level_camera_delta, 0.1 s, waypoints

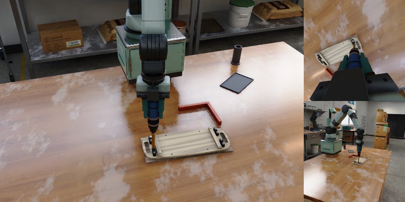R 6 598 751, 1 100 -1, -100 1 4, 36. Camera 1541, 0 59 81, 100 0 0

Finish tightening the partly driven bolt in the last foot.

R500504500499500500491
